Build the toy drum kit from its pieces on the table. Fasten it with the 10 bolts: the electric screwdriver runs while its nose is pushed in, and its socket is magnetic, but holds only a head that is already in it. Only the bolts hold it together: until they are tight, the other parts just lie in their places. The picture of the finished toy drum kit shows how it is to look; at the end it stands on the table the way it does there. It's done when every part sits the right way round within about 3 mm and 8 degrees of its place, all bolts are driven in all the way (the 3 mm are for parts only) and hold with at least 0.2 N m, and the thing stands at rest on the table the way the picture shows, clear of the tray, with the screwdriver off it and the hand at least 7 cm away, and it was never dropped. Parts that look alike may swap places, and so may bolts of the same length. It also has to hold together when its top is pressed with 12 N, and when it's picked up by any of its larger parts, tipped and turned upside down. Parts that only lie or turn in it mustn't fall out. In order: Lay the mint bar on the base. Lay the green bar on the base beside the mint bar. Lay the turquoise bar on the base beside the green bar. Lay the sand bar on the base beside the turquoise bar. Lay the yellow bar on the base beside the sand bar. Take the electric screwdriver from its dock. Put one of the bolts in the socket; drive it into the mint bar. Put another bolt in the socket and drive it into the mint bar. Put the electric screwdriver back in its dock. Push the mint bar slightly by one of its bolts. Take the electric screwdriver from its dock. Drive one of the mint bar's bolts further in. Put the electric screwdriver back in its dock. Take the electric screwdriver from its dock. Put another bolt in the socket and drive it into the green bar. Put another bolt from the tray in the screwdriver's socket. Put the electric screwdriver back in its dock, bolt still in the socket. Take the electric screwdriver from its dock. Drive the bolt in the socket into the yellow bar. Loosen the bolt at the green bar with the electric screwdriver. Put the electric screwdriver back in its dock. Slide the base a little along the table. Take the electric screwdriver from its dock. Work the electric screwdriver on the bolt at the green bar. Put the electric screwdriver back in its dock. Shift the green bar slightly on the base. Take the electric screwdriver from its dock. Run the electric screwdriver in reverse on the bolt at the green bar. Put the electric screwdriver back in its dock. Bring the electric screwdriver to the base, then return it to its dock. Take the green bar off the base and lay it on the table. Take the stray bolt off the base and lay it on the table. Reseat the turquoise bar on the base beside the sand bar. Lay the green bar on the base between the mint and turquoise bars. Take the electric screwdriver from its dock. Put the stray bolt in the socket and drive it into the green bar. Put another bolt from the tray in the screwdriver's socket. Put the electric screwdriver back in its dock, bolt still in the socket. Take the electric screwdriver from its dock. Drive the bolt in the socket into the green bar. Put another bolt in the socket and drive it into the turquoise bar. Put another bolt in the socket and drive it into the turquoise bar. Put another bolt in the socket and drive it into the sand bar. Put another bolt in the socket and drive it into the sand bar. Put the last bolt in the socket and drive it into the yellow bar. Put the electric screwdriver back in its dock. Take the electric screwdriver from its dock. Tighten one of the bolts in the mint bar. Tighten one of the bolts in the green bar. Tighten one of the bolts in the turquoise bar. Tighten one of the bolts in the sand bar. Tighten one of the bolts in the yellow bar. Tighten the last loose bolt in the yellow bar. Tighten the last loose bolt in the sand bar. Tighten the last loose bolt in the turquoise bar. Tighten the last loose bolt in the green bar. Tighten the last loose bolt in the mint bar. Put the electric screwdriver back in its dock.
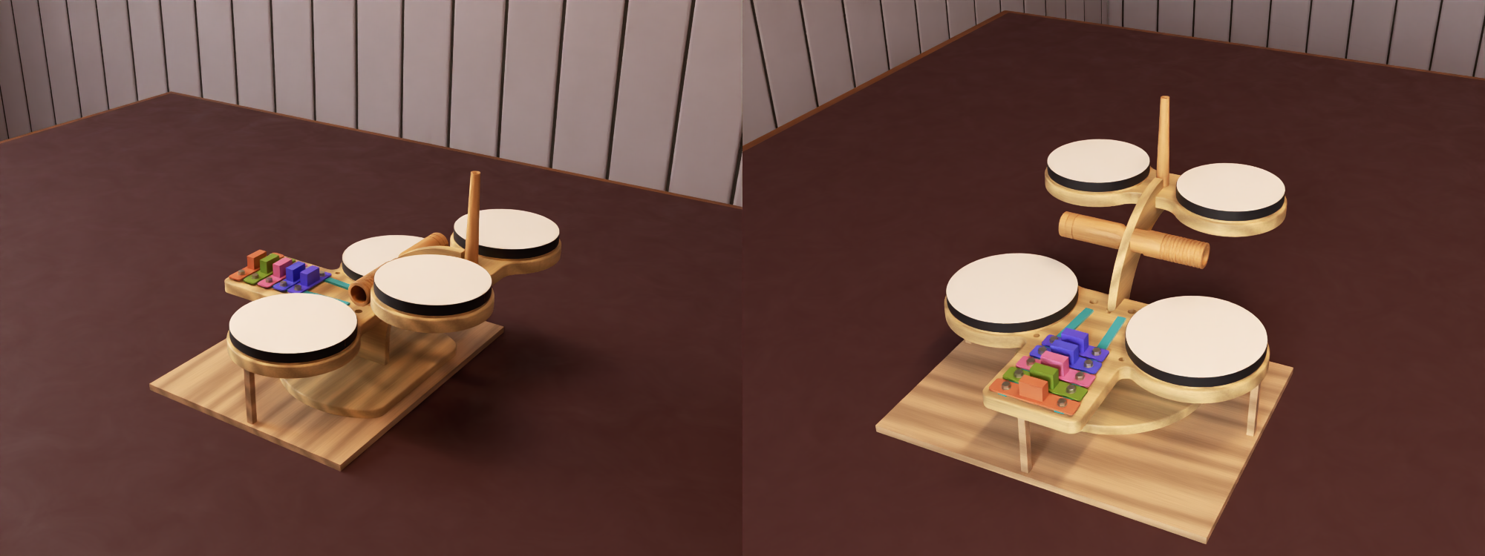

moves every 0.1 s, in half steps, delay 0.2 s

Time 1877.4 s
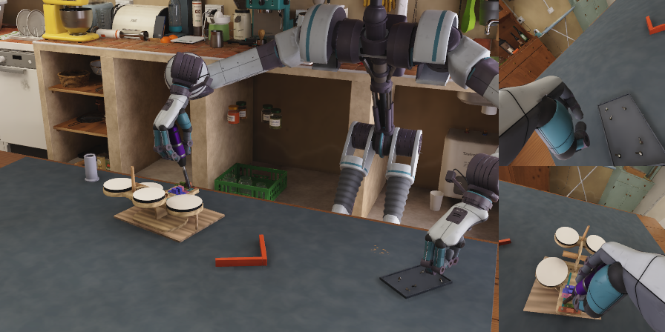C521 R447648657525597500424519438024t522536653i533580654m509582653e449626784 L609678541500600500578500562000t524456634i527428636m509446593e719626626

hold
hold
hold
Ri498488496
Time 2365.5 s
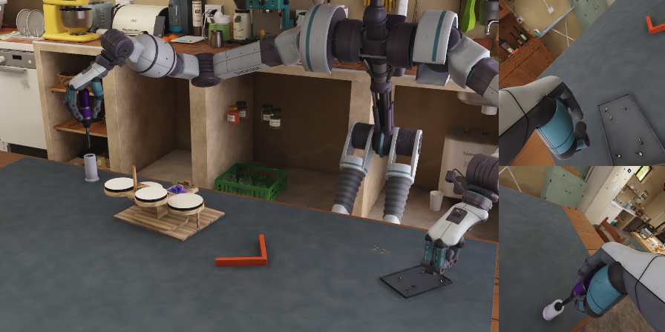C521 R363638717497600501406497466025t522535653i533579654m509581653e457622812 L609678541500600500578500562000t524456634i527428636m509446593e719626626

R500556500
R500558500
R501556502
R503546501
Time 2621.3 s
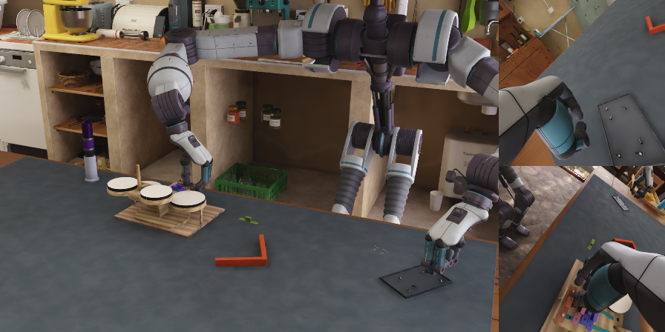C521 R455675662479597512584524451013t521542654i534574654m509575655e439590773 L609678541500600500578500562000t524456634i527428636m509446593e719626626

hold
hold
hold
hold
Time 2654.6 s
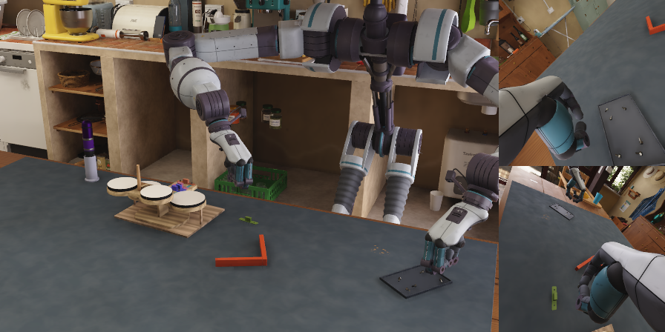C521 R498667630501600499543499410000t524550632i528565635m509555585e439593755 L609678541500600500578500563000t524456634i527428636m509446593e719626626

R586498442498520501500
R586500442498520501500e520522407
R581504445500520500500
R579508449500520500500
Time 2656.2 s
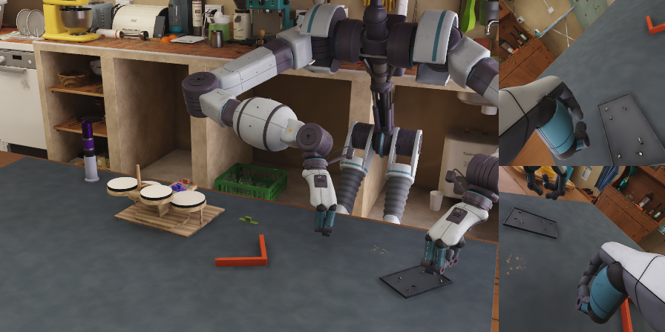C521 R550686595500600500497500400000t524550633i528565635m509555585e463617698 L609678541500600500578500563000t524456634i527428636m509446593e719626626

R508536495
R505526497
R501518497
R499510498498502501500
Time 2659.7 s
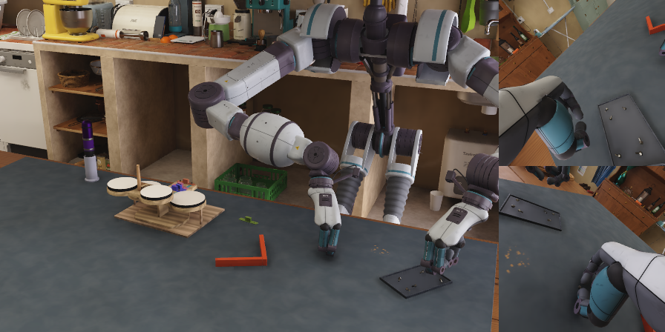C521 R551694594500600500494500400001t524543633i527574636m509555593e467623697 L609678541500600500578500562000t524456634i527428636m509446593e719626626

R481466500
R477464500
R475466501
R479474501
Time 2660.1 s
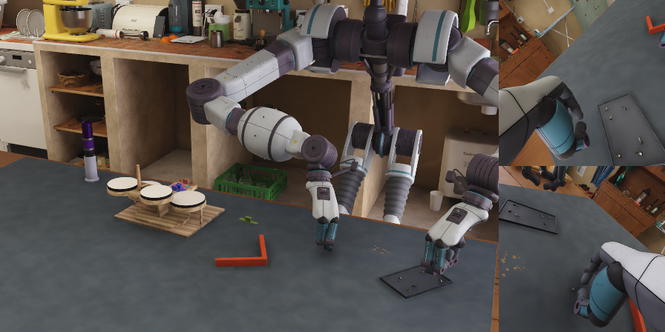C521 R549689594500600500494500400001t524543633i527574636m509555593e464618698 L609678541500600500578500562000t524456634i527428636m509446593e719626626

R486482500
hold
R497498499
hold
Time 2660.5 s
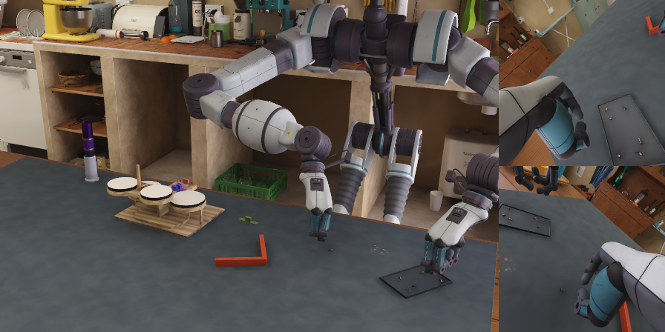C521 R545684594500600500494500400001t524543633i527574636m509555593e462616699 L609678541500600500578500562000t524456634i527428636m509446593e719626626

R500500500
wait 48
R498496501t500498500i499502500e497490499
R495486503500498500500t500494500i499506500
R490468506500496500500t500493500i499506500
R483448511500492500500
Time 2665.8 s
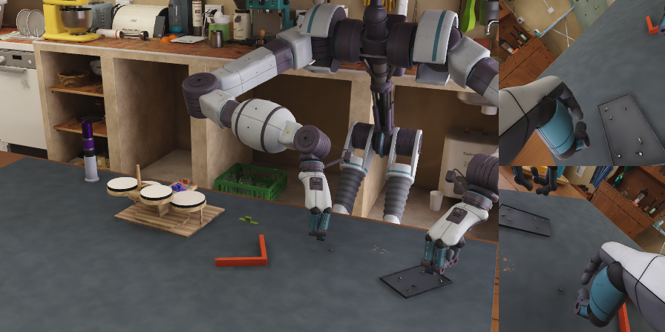C521 R545683594500600500494500400003t524542633i526575636m509555593e461614700 L609678541500600500578500563000t524456634i527428636m509446593e719626626

R473434517500488500500
R458432524500484500500e463448542
R445440532502482499500
R429460542502478499500
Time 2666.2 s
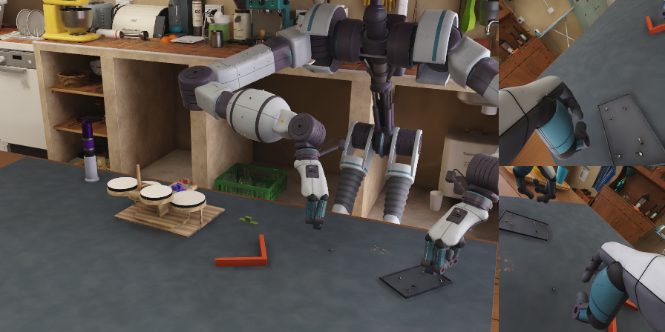C521 R540673597500600500501500400011t524536633i526580636m509555593e455607705 L609678540500600500578500562000t524456634i527428636m509446593e719626626

R419482548502476499500e454466590
R410494549502474499500
R406498549502472499500
R405504552502472499500
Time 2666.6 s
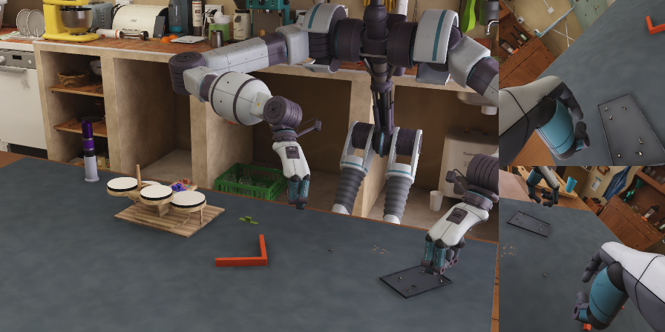C521 R523665607499600500519500402011t524536633i526580636m509555593e446599723 L609678540500600500578500563000t524456634i527428636m509446593e719625626

R406504549501472497500e473476590
R407506548501472497500
R406506549502472499500
R402504547502472499500
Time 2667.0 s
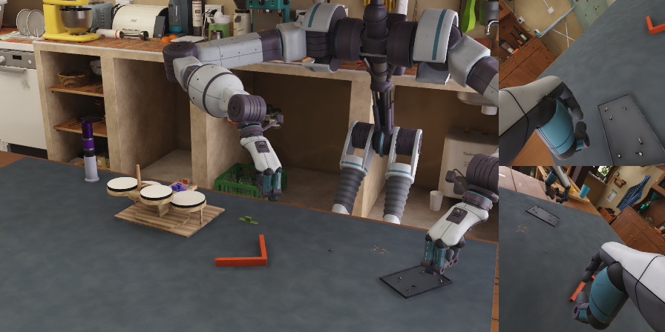C521 R506665616500600499537500407011t524536633i526580636m509555593e441595741 L609678541500600500578500562000t524456634i527428636m509446593e719626626

R400502548502470499500e491490562
R401502550502472499500
R404500550500472500500
R407500551503472501500
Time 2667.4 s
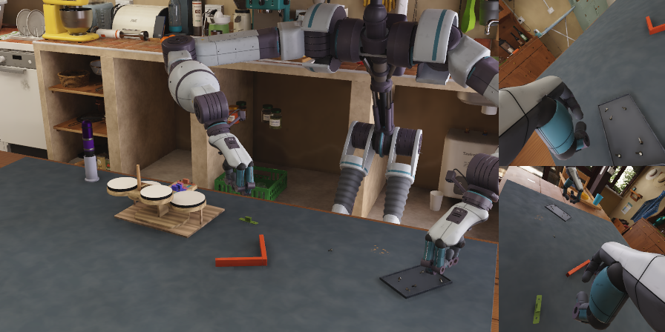C521 R486666626500600499555499417011t524536633i526580636m509555593e439593755 L609678541500600500578500562000t524456634i527428636m509446593e719626626

R406500549503472501500e499496533
R404500546503472501500
R402502547502472499500
R407504551502472499500
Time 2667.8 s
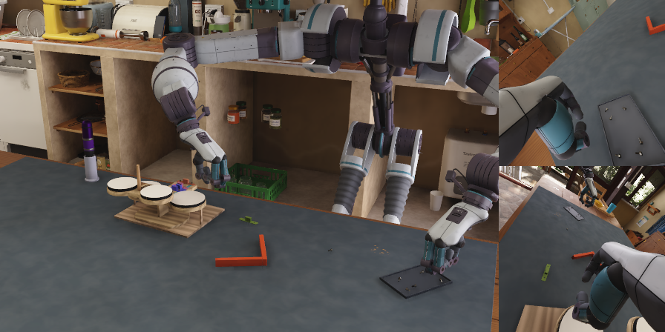C521 R466665636500600499571499429011t524536633i526580636m509555593e439593764 L609678541500600500578500563000t524456634i527428636m509446593e719626626

R413502549503474501500e499496510
R425502546503476501500
R441500537503480501500
R458500526503488501500
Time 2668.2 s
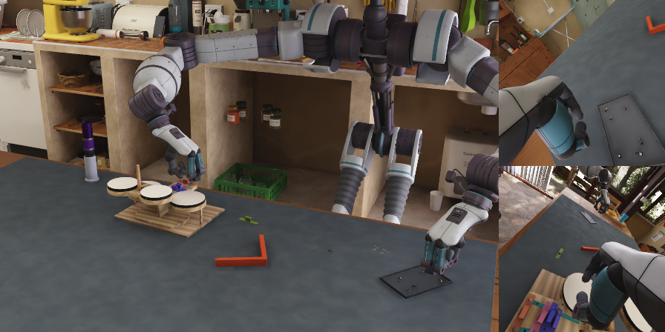C521 R446665648500600498584499446011t524536633i526580636m509555593e439593767 L609678541500600500578500562000t524456634i527428636m509446593e719626626

R473500514503494501500
hold
R498500501
hold
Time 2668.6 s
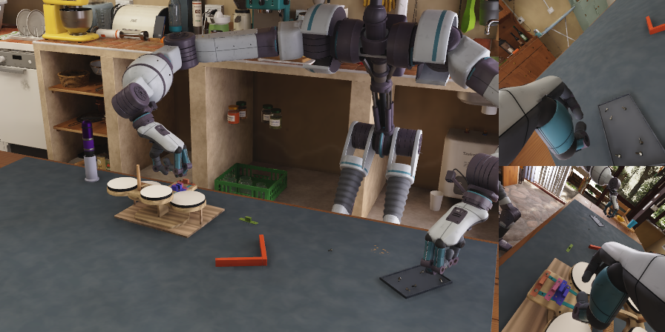C521 R440665651501600499587499451011t524536633i526580636m509555593e439593767 L609678541500600500578500563000t524456634i527428636m509446593e719626626

hold
hold
hold
hold
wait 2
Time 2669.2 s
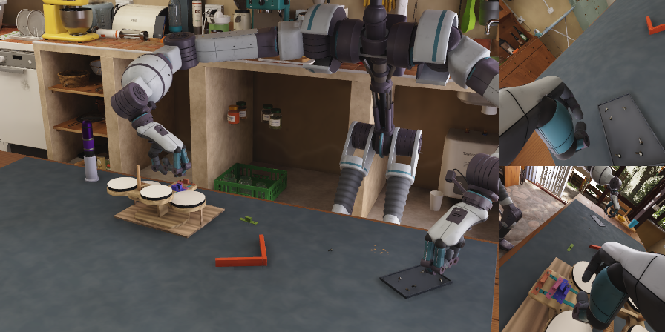C521 R440665652500600500587500451011t524536633i526580636m509555593e439593767 L609678541500600500578500562000t524456634i527428636m509446593e719626626

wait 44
R501502502i500501500
R501504506500502500500
R506508513501506502500
R512516523500510500500
R516522530500514500500
R516522533500516500500
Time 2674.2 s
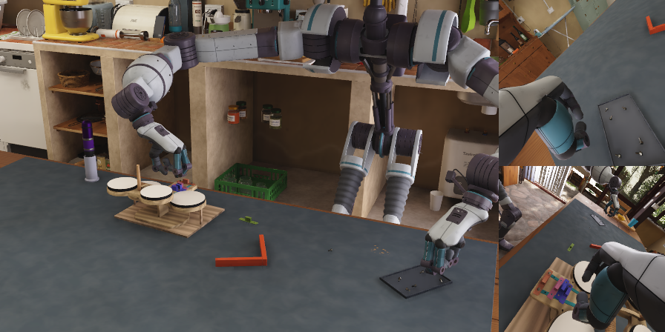C521 R441666653500600500586500449012t524535633i526581636m509555593e439593771 L609678540500600500578500562000t524456634i527428636m509446593e719626626

R516522530500516500500
R513524525500514500500
R512524519500510500500
R506522510
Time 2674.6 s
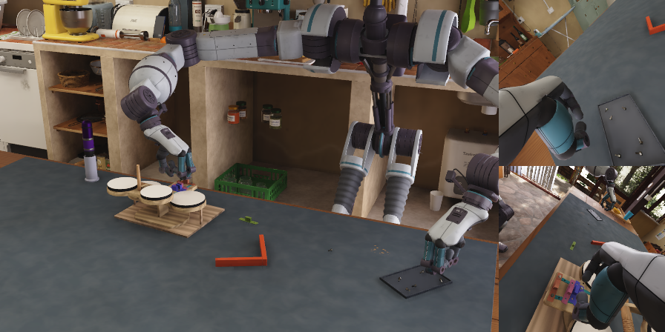C521 R444671660500600501580501440012t524535633i526581636m509555593e440592779 L609678541500600500578500562000t524456634i527428636m509446593e719626626

R505520504499502498500e499496503
R500520500
R500518500
R500514500
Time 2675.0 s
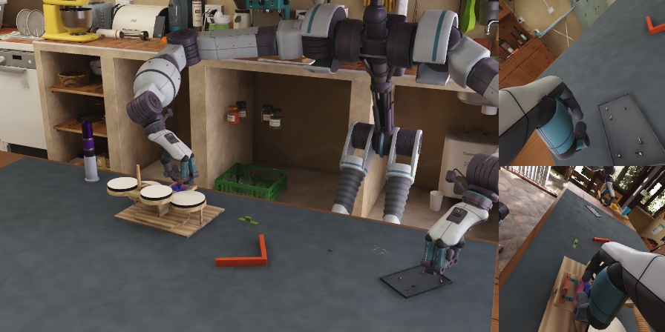C521 R446676662500600500577500437012t524535633i526581636m509555593e440592781 L609678541500600500578500562000t524456634i527428636m509446593e719627626

R501510502
hold
hold
hold
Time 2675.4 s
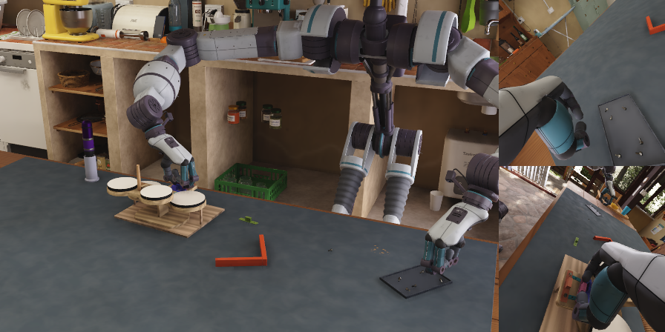C521 R446678662500600500577500437012t524535633i526581635m509555593e440593780 L609678541500600500578500562000t524456634i527428636m509446593e719627626

hold
hold
hold
hold
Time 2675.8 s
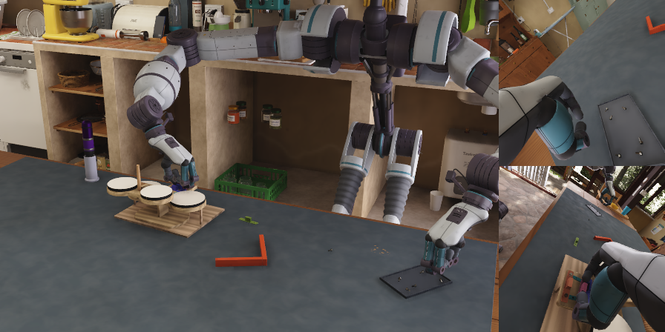C521 R446678662500600500577500437012t524535633i526581635m509555593e440593780 L609678541500600500578500563000t524456634i527428636m509446593e719627626

Rt500501500i500499500
R499500498
R499498498t500502499i500498499m500500497
Rt500502499i500498499m500499496
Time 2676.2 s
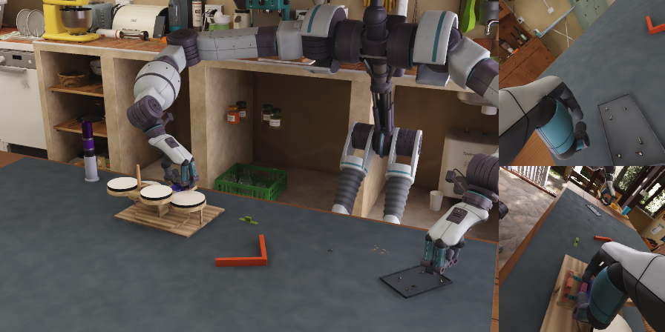C521 R446678662500600500577500437011t524536633i526581635m509555593e440593780 L609678541500600500578500562000t524456634i527428636m509446593e719627626

Rt500502499m500499496
Ri500499500m500500496
Ri500499500m500500496
Rt500501500m500500496
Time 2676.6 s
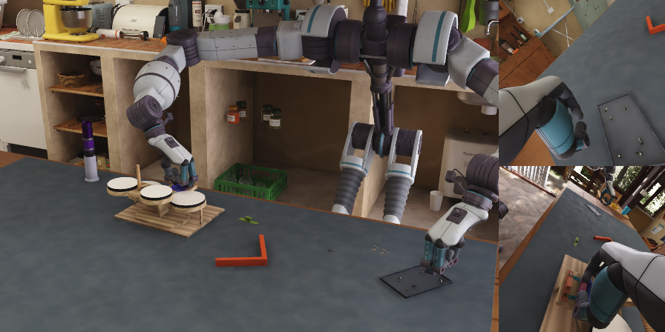C521 R445678662500600500577500437008t524538632i526579634m509554589e440593780 L609678541500600500578500562000t524456634i527428636m509446593e719627626

Rt500501500i500499500m500500497
Rt500501500i500499500m500501498
Rt500502500i500499500
Ri500499500
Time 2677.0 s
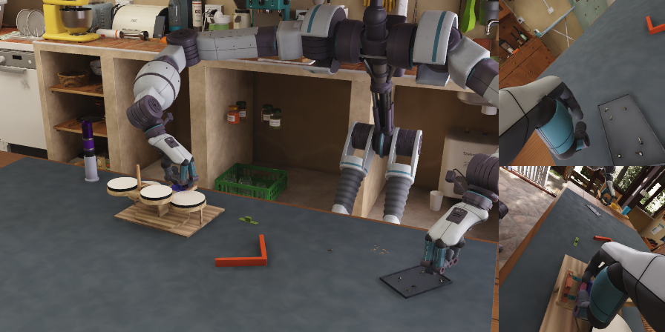C521 R445678662500600500577500437007t524539632i526578634m509554584e440593780 L609678541500600500578500562000t524456634i527428636m509446593e719627626

Ri500499500
Ri500499500
Rt500501500i500499500
Ri500499500
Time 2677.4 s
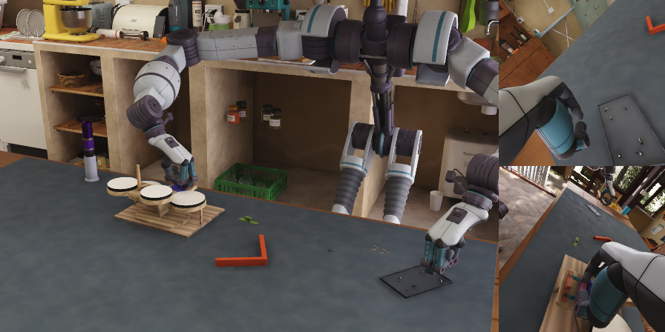C521 R446678662500600500577500437005t524540632i527576634m509555583e440593780 L609678541500600500578500562000t524456634i527428636m509446593e719627626

Rt500502500i500499500
Ri500499500
Ri500499500
Ri500498500
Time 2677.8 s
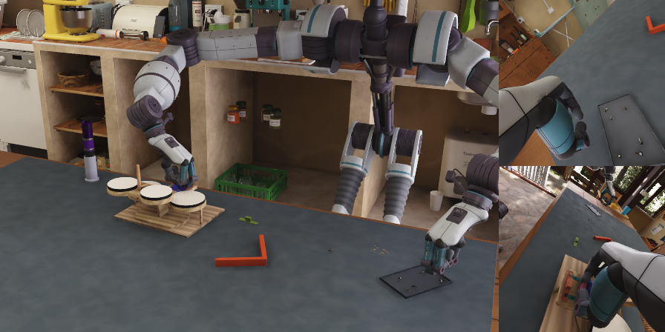C521 R446678662500600500577500437003t524541632i527576634m509555583e440593780 L609678541500600500578500562000t524456634i527428636m509446593e719627626

hold
Rt500502500
hold
hold
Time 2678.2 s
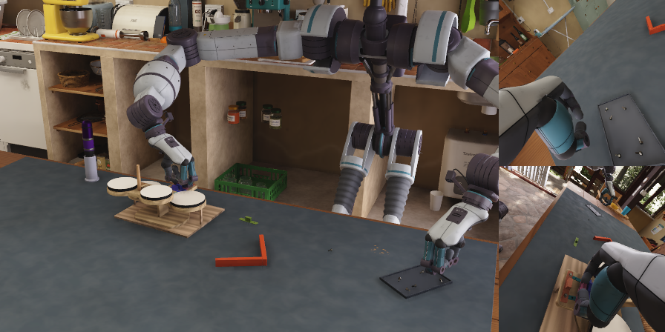C521 R446678662500600500577500437003t524541632i527575635m509555583e440593780 L609678541500600500578500562000t524456634i527428636m509446593e719627626

Ri500498499
hold
hold
Ri500498500
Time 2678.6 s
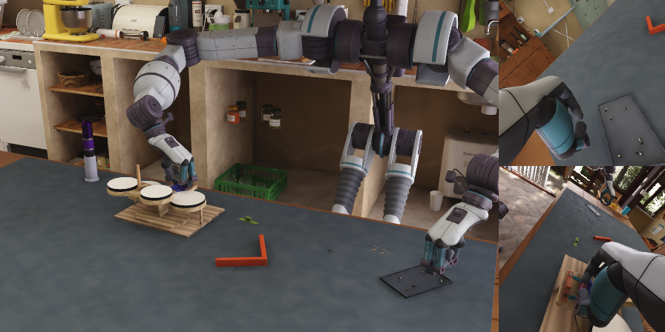C521 R446678662500600500577500437003t524542633i527575635m509555583e440593780 L609678541500600500578500562000t524456634i527428636m509446593e719627626

hold
hold
Rt500503499
R498502501500498500500
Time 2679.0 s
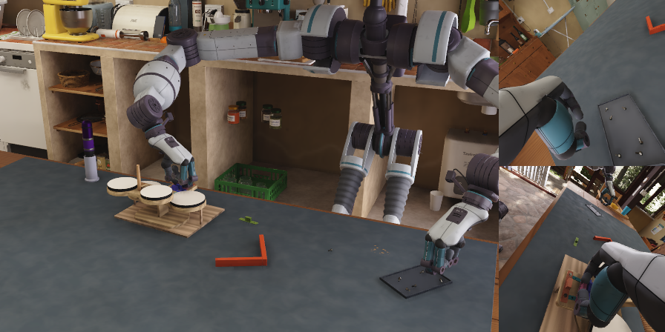C521 R446678662500600500577500437003t524541633i527574635m509555583e440593780 L609678541500600500578500562000t524456634i527428636m509446593e719627626

R498502501500496500500
R498502501500492500500
R498502501500490500500
R500502500500488500500
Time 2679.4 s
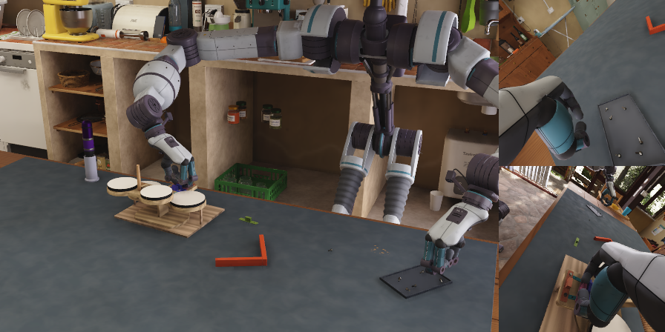C521 R445678662500600500579500438003t524542633i527575635m509555583e440593780 L609678541500600500578500562000t524456634i527428636m509446593e719627626

R501502502500488500500
R501502502500490500500
R500502500500492500500
hold
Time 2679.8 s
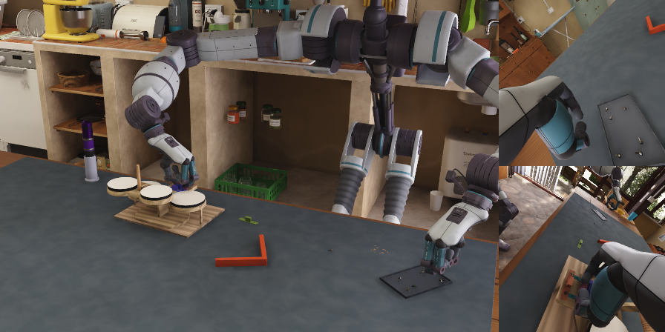C521 R446678662500600500584500445003t524542633i526575635m509555583e440594778 L609678541500600500578500562000t524456634i527428636m509446593e719627626

hold
hold
hold
hold
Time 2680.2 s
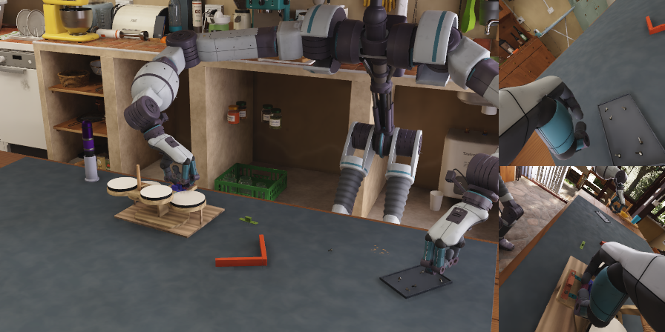C521 R446678662500600500585500447003t524542633i527575635m509555583e440594778 L609678541500600500578500562000t524456634i527428636m509446593e719627626

hold
hold
hold
hold
